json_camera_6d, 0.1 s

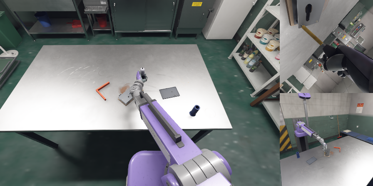R 63 -141 1001, 79 -43 44, -61 -53 58, 0, tips 36 65 101, 19 31 74, 5 29 74, -8 26 69, -21 27 69. Base. Head 1 55. Camera 894, 0 -57 -82
{"arm": {"position": [0.063, -0.141, 1.001], "rotation": [0.017, 0.729, 0.685, -0.614, -0.533, 0.582], "gripper": 0.000, "thumb": [0.036, 0.065, 0.101], "index": [0.019, 0.031, 0.074], "middle": [0.005, 0.029, 0.074], "ring": [-0.008, 0.026, 0.069], "little": [-0.021, 0.027, 0.069]}, "base": [0.000, 0.000, 0.000], "head": [0.017, 0.960]}

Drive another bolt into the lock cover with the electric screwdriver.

{"arm": {"position": [0.063, -0.139, 1.004], "rotation": [0.037, 0.720, 0.693, -0.610, -0.533, 0.586], "gripper": 0.000, "thumb": [0.034, 0.070, 0.098], "index": [0.021, 0.031, 0.065], "middle": [0.005, 0.029, 0.074], "ring": [-0.007, 0.029, 0.052], "little": [-0.018, 0.027, 0.051]}, "base": [0.000, 0.000, 0.000], "head": [0.016, 0.960]}
